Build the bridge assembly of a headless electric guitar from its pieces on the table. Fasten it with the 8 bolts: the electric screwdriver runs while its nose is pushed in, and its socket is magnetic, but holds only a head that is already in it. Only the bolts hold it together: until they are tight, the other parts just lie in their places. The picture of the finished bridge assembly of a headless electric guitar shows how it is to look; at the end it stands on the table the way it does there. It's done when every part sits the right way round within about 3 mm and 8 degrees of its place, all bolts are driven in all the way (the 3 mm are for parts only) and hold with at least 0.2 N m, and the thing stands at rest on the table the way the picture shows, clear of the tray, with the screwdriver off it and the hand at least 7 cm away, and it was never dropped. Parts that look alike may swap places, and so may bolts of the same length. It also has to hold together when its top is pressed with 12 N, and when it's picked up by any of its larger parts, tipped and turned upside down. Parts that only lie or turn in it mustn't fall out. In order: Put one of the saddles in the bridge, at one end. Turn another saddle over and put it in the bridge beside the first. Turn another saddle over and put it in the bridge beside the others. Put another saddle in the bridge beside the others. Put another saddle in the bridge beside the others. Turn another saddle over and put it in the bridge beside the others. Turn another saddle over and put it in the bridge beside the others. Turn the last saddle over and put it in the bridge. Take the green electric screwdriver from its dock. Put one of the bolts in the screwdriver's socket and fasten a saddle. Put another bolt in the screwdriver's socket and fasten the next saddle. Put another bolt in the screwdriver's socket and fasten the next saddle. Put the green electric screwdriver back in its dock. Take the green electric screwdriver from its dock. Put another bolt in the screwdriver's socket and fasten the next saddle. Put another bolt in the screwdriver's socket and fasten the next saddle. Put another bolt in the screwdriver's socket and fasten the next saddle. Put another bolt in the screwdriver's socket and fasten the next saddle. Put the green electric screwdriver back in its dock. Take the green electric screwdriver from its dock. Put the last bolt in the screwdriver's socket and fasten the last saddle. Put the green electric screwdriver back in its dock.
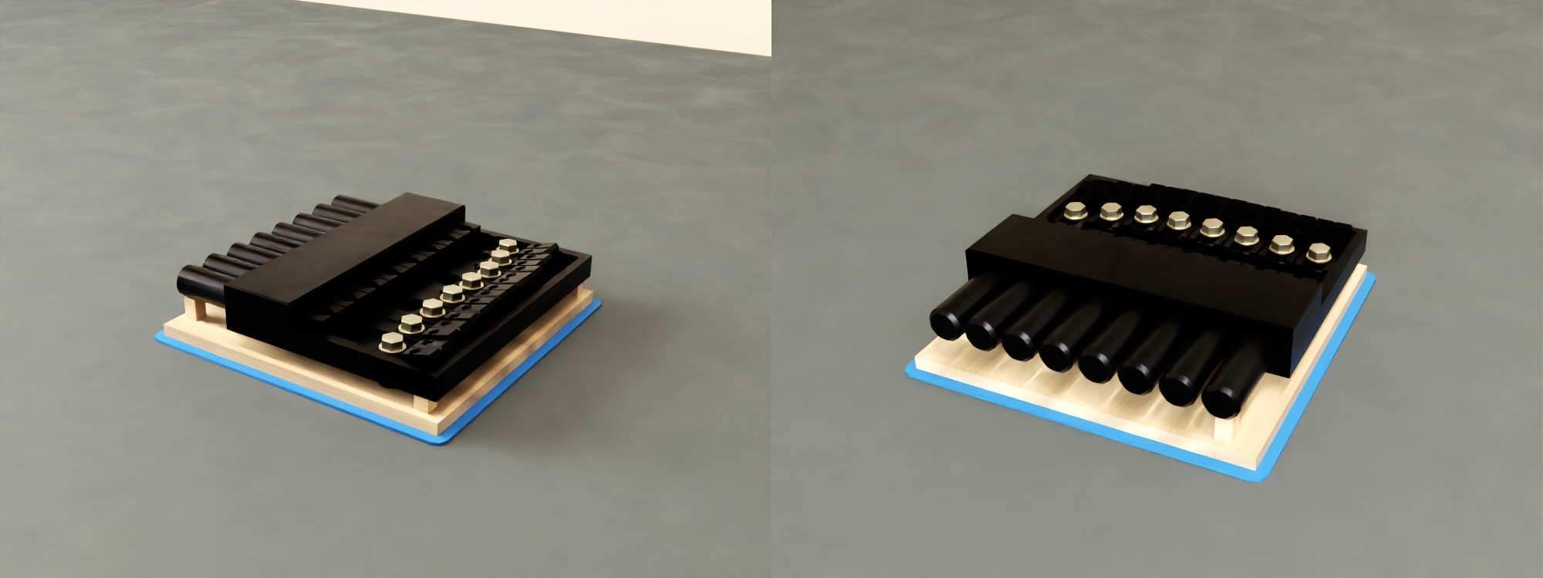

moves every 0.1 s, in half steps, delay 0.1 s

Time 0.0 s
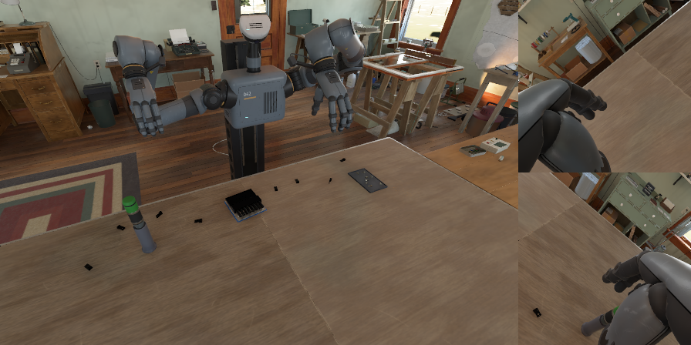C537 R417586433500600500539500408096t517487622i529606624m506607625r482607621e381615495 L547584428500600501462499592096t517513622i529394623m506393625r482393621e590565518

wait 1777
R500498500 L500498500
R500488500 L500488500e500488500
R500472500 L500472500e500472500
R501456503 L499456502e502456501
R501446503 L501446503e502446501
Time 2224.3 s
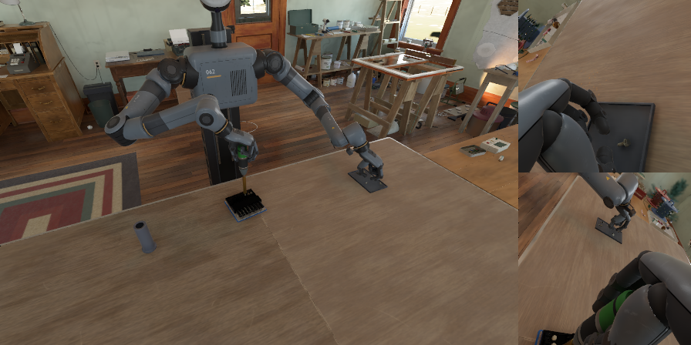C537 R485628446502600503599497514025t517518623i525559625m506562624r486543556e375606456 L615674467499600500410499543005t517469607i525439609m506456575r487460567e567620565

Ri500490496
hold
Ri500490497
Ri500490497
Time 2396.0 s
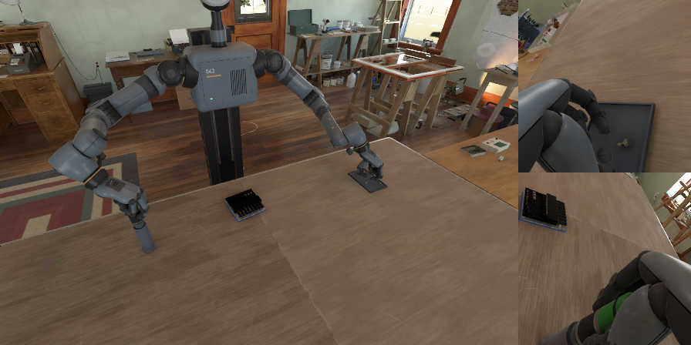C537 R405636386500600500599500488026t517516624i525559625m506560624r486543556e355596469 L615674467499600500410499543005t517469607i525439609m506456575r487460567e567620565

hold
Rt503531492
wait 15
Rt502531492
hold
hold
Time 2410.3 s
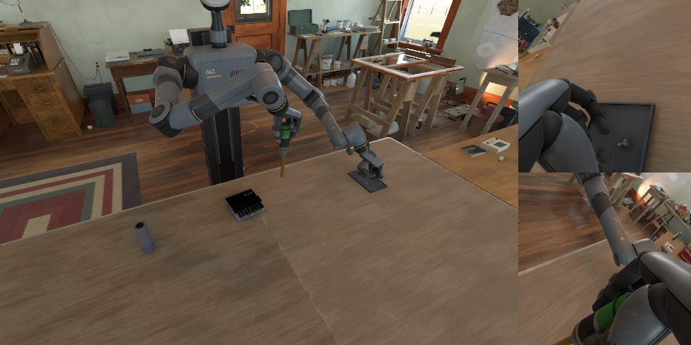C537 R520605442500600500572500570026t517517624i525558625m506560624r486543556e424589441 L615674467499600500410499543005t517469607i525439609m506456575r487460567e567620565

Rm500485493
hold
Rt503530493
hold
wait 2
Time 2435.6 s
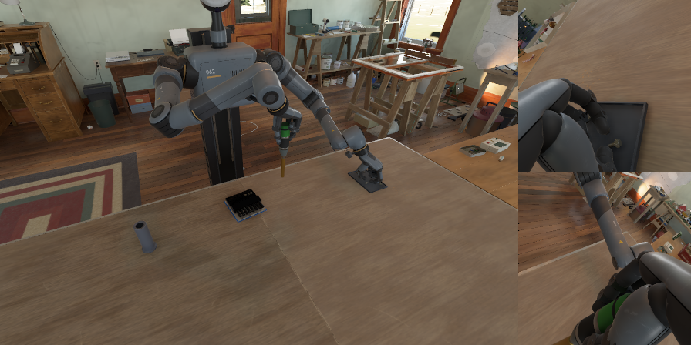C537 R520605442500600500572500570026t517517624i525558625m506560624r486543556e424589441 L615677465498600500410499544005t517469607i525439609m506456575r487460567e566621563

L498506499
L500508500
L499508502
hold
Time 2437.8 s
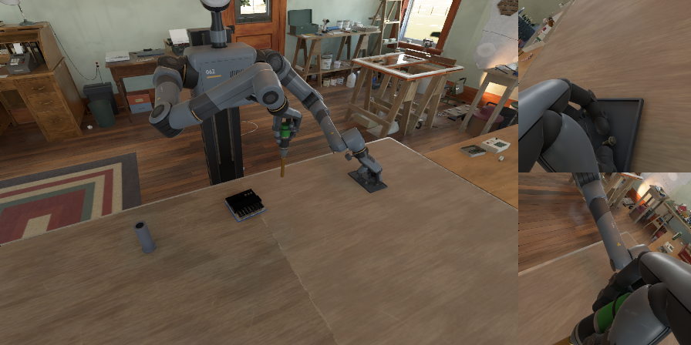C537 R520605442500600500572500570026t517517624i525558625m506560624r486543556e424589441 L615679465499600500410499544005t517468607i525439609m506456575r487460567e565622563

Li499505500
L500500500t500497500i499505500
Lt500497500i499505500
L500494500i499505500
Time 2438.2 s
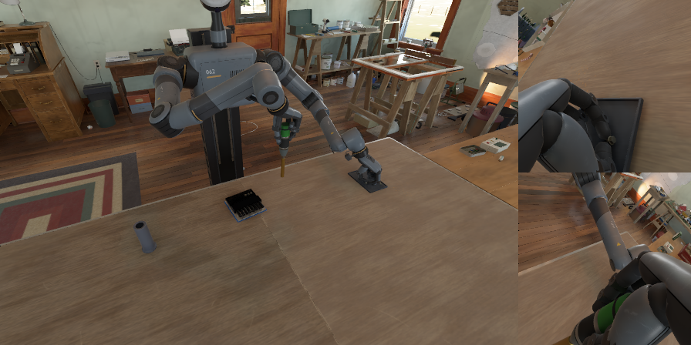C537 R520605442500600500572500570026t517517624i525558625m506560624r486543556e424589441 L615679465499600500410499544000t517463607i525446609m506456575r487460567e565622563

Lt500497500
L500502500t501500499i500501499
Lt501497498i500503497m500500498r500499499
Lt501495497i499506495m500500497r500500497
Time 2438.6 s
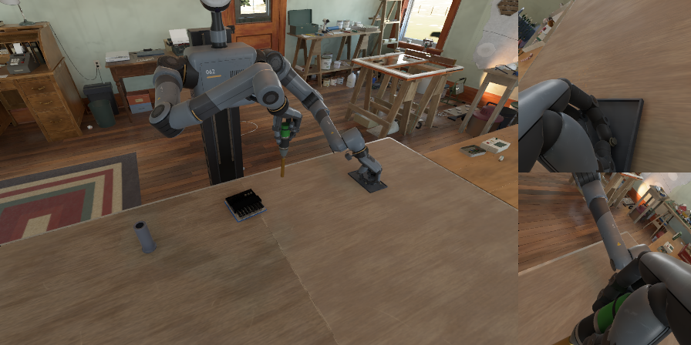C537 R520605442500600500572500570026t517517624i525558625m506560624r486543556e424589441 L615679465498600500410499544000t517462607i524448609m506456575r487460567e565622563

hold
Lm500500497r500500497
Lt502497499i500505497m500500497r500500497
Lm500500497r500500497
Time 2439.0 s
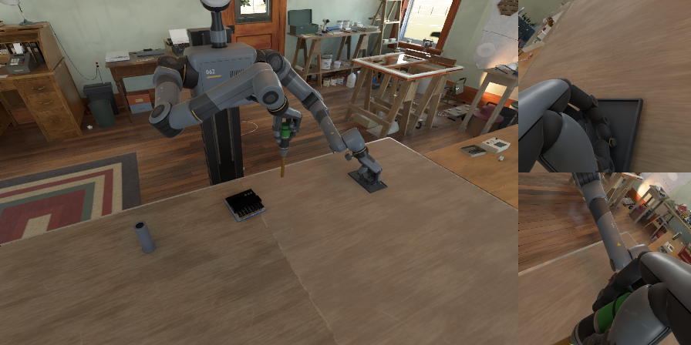C537 R520605442500600500572500570026t517517624i525558625m506560624r486543556e424589441 L615679465498600500410499544000t516461606i524449608m506456571r487460563e565622563

Lm500500497r500500497
Lm500500497
Lm500500497r500499498
hold
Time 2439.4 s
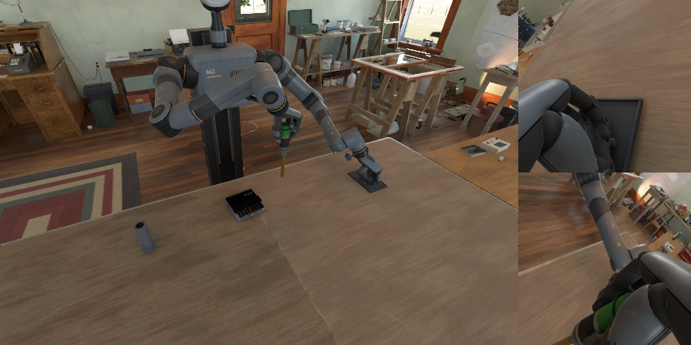C537 R520605442500600500572500570026t517517624i525558625m506560624r486543556e424589441 L615679465498600500410499544000t517461606i524449609m506456567r487460560e565622563

Ri499488495 Lr500499499
Lr500499499
hold
hold
hold
Rt502530492
Rm500485492
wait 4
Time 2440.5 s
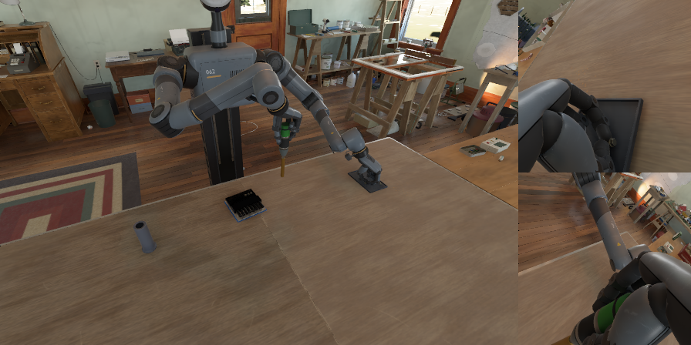C537 R520605442500600500572500570026t517517624i525559625m506560624r486543556e424589441 L615679465498600500410499544000t517461606i524449609m506456566r487458558e565622563

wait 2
L499498502
L501492503
L502488501
L502484501t501498500i500504498r500500501
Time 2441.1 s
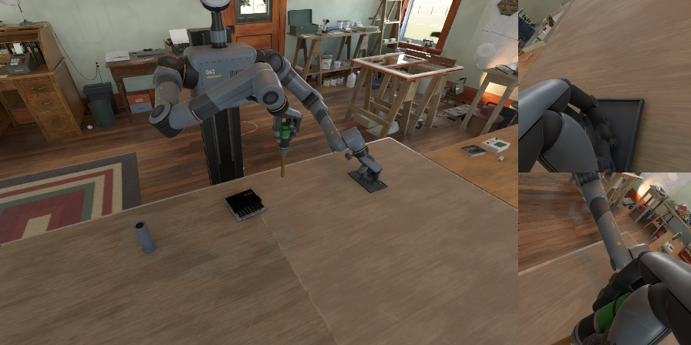C537 R520605442500600500572500570026t517517624i525559625m506560624r486543556e424589441 L615678465498600500410499544000t517461607i524449609m506456566r487458558e565622563

L502478501501500498500m500500501
L500472500500500500500m500500502r500500502
L486476496495502507500
L470486493492504514500
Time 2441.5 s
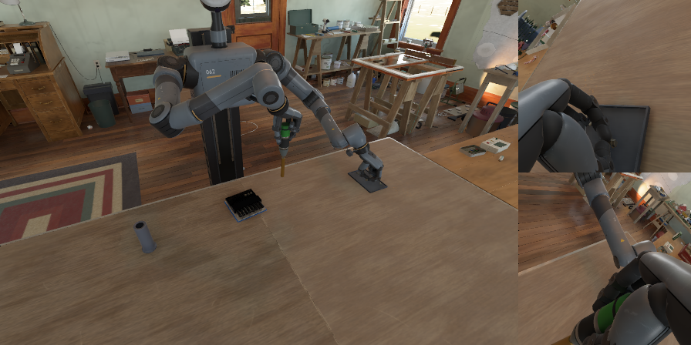C537 R520605442500600500572500570026t517517624i525559625m506560624r486543556e424589441 L615674465498600499410499544000t517461607i524449609m506456567r487458559e566621564

L452490490486506522500m500500501
L440488487481506529500
L436488487480508530500
L434490486482508531500
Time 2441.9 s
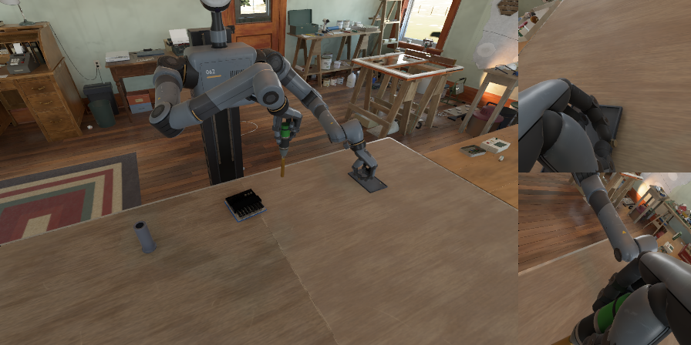C537 R520605442500600500572500570026t517517624i525559625m506560624r486543556e424589441 L604671462481597488413489548000t517461607i524449609m506456568r487458560e565622567

L435492484483508534500r500501501e492504514
L437492483483508534500
L438490486481508533500
L436492487483508534500i500504497
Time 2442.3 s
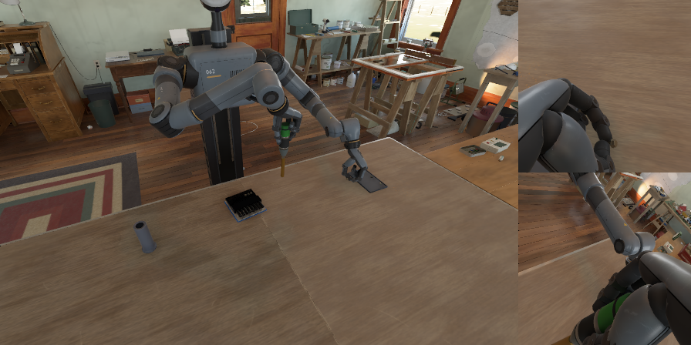C537 R520605442500600500572500570026t517517624i525559625m506560624r486543556e424589441 L589668459457588478421475556000t517461607i524449609m506456568r487459561e563623570

L434490486483508534500
L435490484483508534500
L437492485485508535500
L437492485485508535500
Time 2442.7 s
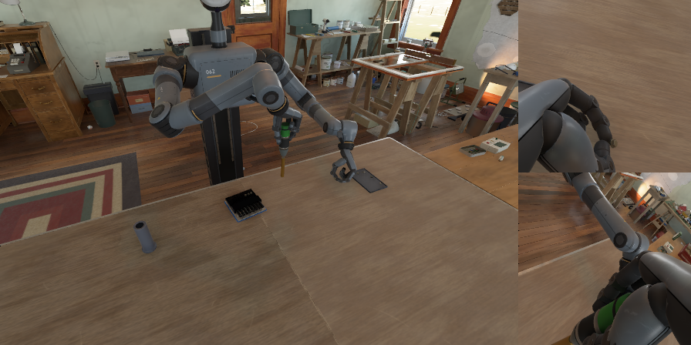C537 R520605442500600500572500570026t517517624i525559625m506560624r486543556e424589441 L575666456436571471432464564000t517461607i524449609m506456568r487459561e559626572

L437492485485508535500
L435494484485508535500
L434496482487508534500
L434498482487508534500
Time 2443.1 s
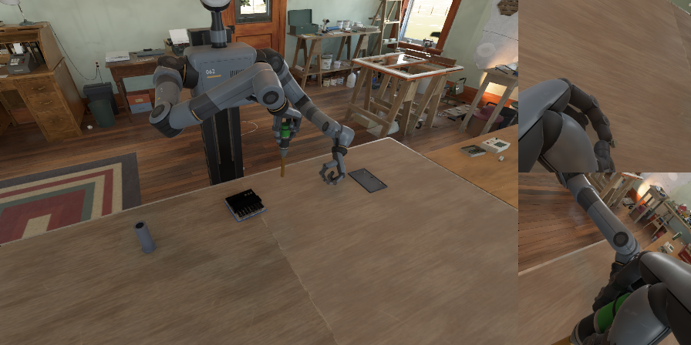C537 R520605442500600500572500570026t517517624i525559625m506560624r486543556e424589441 L561663452418548468446456572000t517461607i524449609m506456568r487459561e555630571

L434496482486508536500
L434496482488508536500
L431494483488510536500
L429494482489510535500
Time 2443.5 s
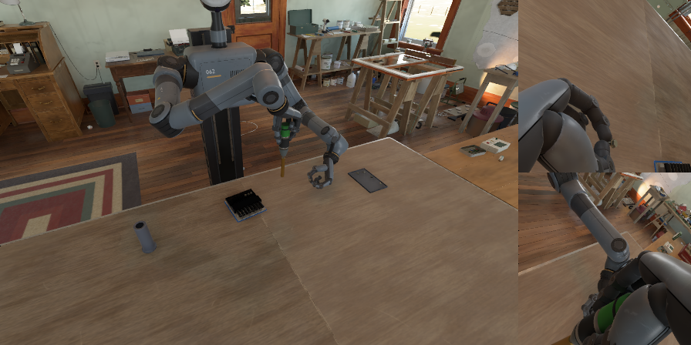C537 R520605442500600500572500570026t517517624i525559625m506560624r486543556e424589441 L546662448407522471463451579000t517461607i524449609m506456568r487459561e549634568

L431496483489508535500
L430496484491506535500
L440496487493506530500
L453494488494506524500
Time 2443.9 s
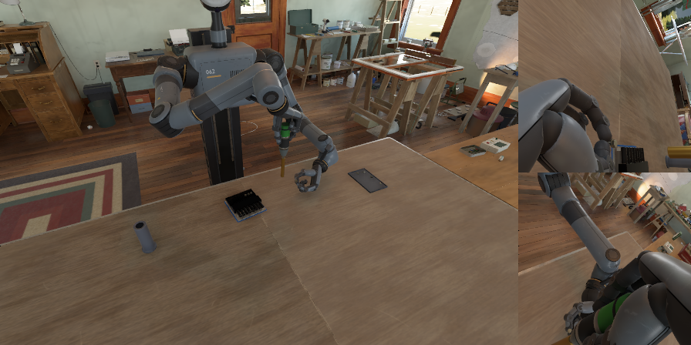C537 R520605442500600500572500570026t517517624i525559625m506560624r486543556e424589441 L532660445403496475481450584000t517461607i524449609m506456568r487459561e542639563

L453492488496504514500
L445488486
L452486490
L466488494
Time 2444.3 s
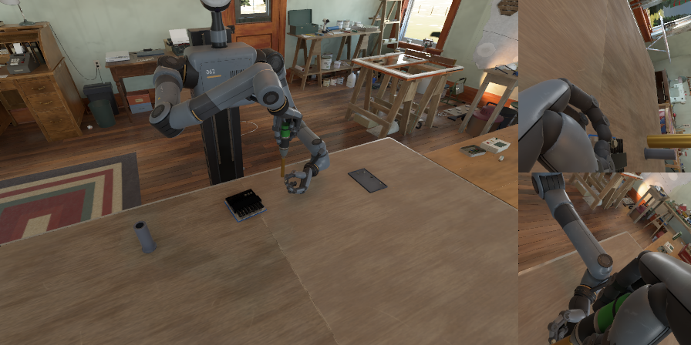C537 R520605442500600500572500570026t517517624i525559625m506560624r486543556e424589441 L521658442403487478487450586000t517461607i524449609m506456568r487459561e537641560

L482494496
hold
hold
hold
L500498500
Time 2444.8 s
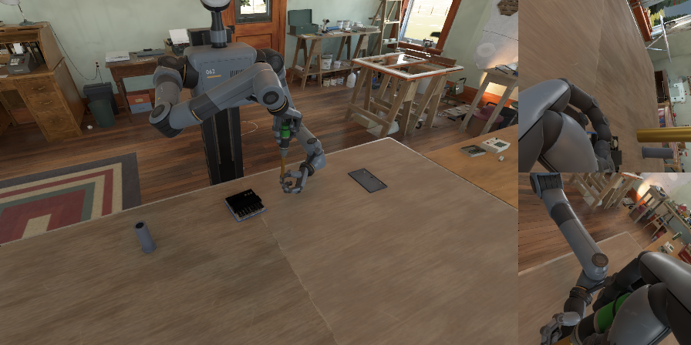C537 R520605442500600500572500570026t517517624i525559625m506560624r486543556e424589441 L518656441403487478487450586000t517461607i524449609m506456568r487459561e536642561

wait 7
Rt501530492
hold
Ri500488496
Rt502530492
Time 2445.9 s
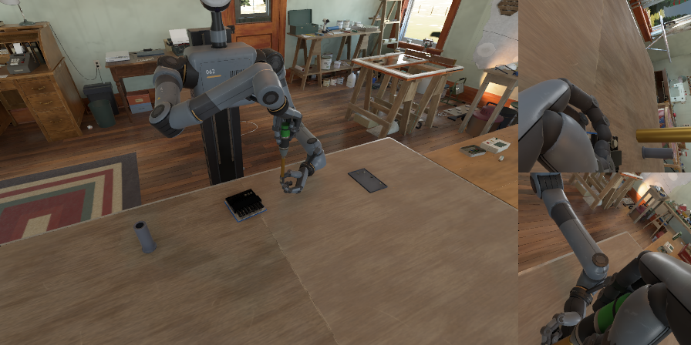C537 R520605442500600500572500570026t517517624i525559625m506560624r486543556e424589441 L518656441403487478487450586000t517461607i524449609m506456568r487459561e536642560

Rm500484492
hold
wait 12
Rt503530492
hold
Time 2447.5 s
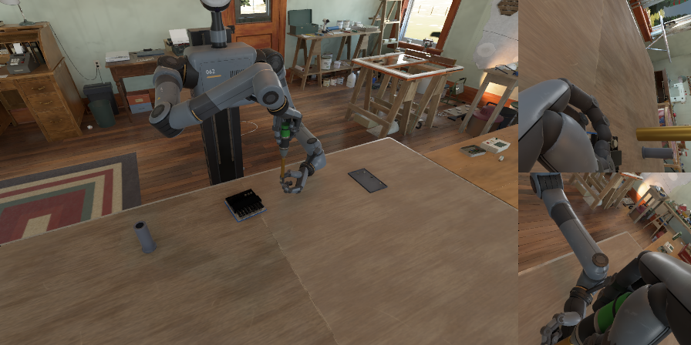C537 R520605442500600500572500570026t517517624i525559625m506560624r486543556e424589441 L518656441403487478487450586000t517461607i524449609m506456568r487459561e536642560

hold
hold
hold
Rt502530492
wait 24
Rt501530492
hold
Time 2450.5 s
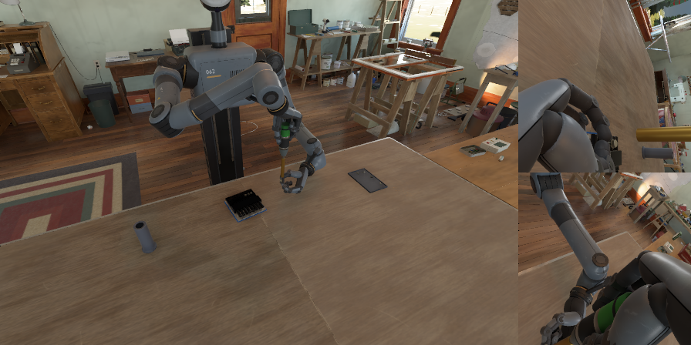C537 R520605442500600500572500570026t517517624i525559625m506560624r486543556e424589441 L518656441403487478487450586000t517461607i524449609m506456568r487459561e536642560

hold
hold
Rt502530492
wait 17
Rt503530492
hold
hold
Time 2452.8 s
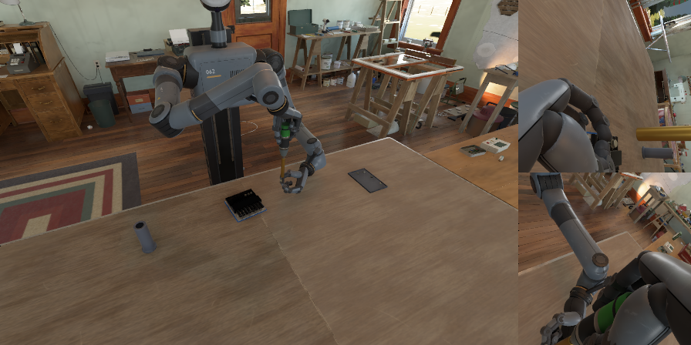C537 R520605442500600500572500570026t517517624i525559625m506561624r486543556e424589441 L518656441403487478487450586000t517461607i524449609m506456568r487459561e536642560

hold
Rt502530492
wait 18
Rt501530492
hold
hold
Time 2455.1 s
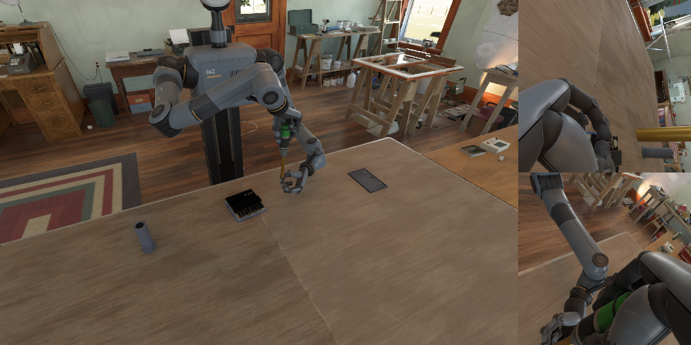C537 R520605442500600500572500570026t517517624i525559625m506560624r486543556e424589441 L518656441403487478487450586000t517461607i524449609m506456568r487459561e536642560

hold
hold
hold
hold
Rt502530492
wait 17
Rt503530492
hold
hold
hold
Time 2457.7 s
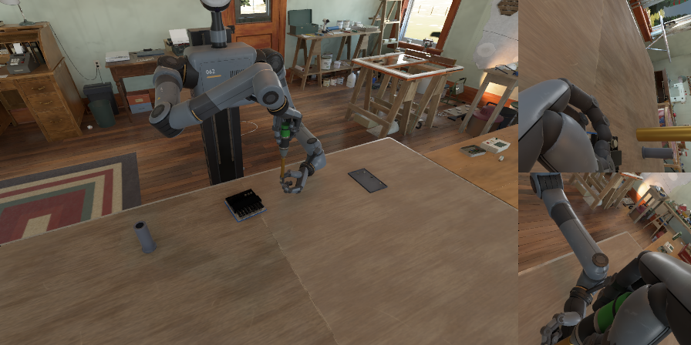C537 R520605442500600500572500570026t517517624i525559625m506560624r486543556e424589441 L518656441403487478487450586000t517461607i524449609m506456568r487459561e536642560

hold
Rt502530492i499487495
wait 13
Rt501530492
hold
hold
hold
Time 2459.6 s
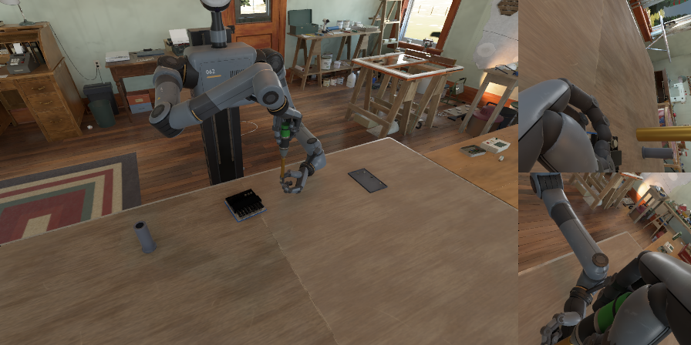C537 R520605442500600500572500570026t517517624i525559625m506560624r486543556e424589441 L518656441403487478487450586000t517461607i524449609m506456568r487459561e536642560

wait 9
Rt502530493
hold
hold
hold
Rt503530492
hold
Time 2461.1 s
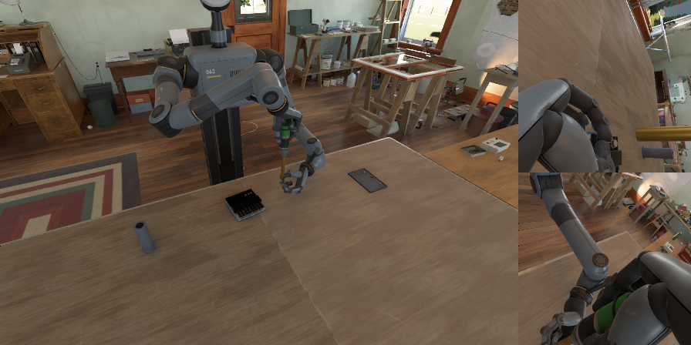C537 R520605442500600500572500570026t517517624i525559625m506560624r486543556e424589441 L518656441403487478487450586000t517461607i524449609m506456568r487459561e536642560

hold
hold
hold
hold
hold
Rt502530492
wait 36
L500492496
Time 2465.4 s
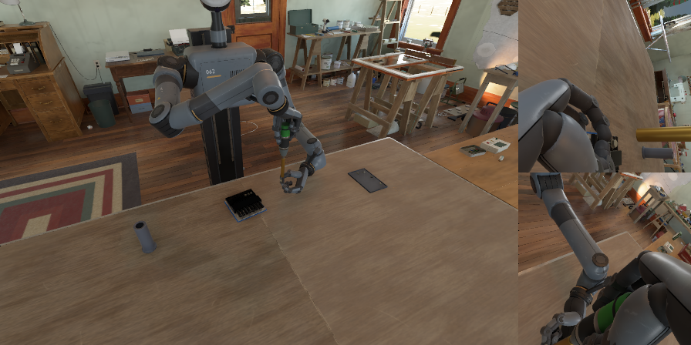C537 R520605442500600500572500570026t517517624i525559625m506560624r486543556e424589441 L518656441403487478487450586000t517461607i524449609m506456568r487459561e536642560

L503484488
L504478486
L502480495
L500482500
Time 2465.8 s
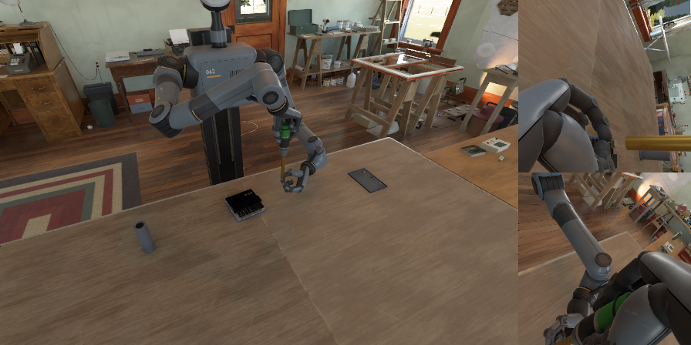C537 R520605442500600500572500570026t517517624i525559625m506560624r486543556e424589441 L519653439403487478487450586000t517461607i524449609m506456568r487459561e537641559

L500486500
L500488500
L500492500
L499496502
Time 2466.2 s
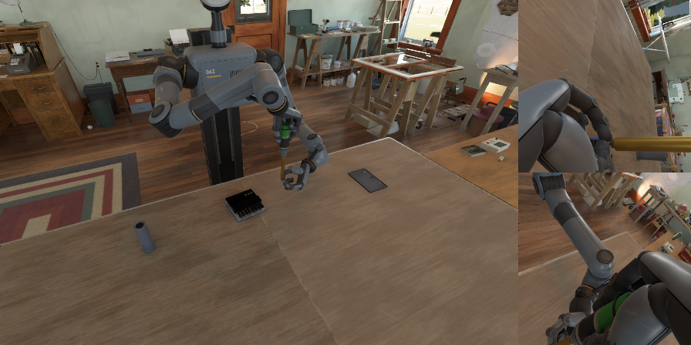C537 R520605442500600500572500570026t517517624i525559625m506560624r486543556e424589441 L519650439403487478487450586000t517461607i524449609m506456568r487459561e538641559

hold
hold
hold
L498498499
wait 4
Rt501530493
R500500500500510500500
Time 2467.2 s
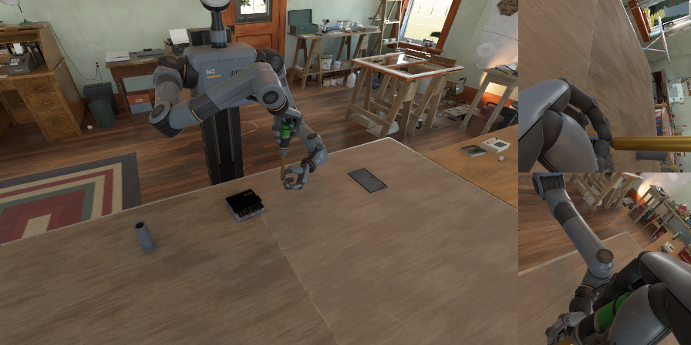C537 R520605442500600500572500570026t517517624i525559625m506560624r486543556e424589441 L519650439403487478487450586000t517461607i524449609m506456568r487459561e538641559

R500500500500524500500t501530492
R500498500500532500500
R500498500500534500500t502530492
R505500504496534500500
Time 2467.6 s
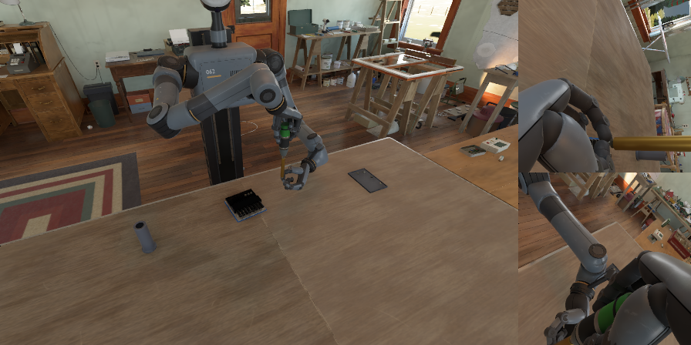C537 R520605442499600500581500559026t516517624i525559625m506560624r486543556e421590440 L519650439403487478487450586000t517461607i524449609m506456568r487459561e538641559

R509502510490534502500
R502500514489532500500
R494498515492532492500
R485498504497534488500
